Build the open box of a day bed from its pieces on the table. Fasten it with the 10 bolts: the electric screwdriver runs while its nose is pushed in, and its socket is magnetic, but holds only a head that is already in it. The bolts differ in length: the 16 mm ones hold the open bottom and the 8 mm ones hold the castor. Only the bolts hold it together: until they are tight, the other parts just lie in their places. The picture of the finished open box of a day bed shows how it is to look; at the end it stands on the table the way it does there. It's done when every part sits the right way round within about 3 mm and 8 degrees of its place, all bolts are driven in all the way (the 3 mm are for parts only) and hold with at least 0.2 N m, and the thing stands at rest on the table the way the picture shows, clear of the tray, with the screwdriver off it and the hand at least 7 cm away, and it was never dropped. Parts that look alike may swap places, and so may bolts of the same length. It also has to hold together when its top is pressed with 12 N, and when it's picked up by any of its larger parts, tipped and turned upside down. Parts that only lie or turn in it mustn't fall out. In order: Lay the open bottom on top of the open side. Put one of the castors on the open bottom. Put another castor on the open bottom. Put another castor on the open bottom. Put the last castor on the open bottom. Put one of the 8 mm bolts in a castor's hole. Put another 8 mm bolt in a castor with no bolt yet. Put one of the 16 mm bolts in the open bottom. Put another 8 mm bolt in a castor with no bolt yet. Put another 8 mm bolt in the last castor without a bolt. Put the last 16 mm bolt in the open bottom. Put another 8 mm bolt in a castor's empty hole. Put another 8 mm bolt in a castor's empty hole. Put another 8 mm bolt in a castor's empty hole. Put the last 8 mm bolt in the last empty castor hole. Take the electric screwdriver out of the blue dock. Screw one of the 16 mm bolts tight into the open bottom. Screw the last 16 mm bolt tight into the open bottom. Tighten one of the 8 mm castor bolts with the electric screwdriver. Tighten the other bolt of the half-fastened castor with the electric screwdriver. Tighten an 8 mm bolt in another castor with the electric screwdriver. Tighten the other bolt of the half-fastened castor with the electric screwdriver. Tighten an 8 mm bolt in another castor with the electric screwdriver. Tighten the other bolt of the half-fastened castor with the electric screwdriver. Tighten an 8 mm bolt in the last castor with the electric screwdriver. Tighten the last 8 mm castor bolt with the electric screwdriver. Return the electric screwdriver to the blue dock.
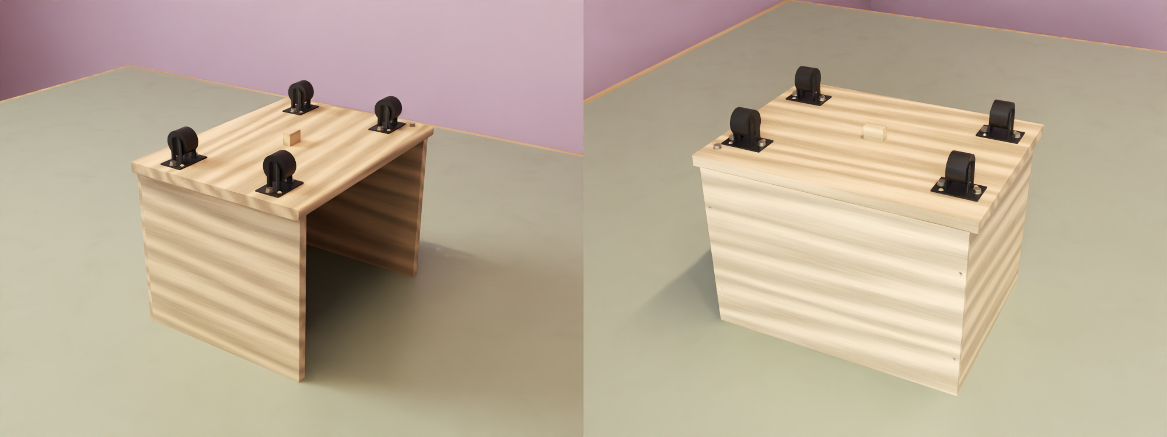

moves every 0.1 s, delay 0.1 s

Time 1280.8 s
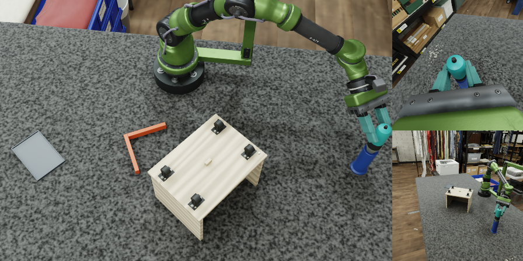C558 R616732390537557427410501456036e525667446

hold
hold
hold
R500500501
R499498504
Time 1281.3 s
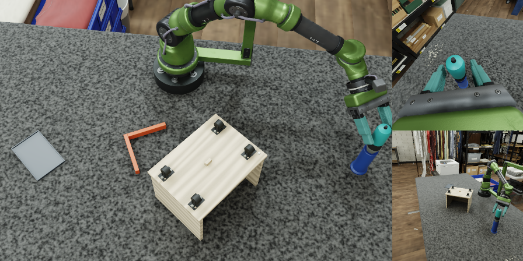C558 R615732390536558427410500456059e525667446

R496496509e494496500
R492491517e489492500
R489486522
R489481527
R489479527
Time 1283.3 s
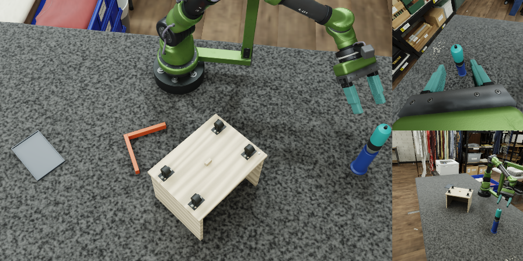C558 R608721406536558427410500456059e516657453

done
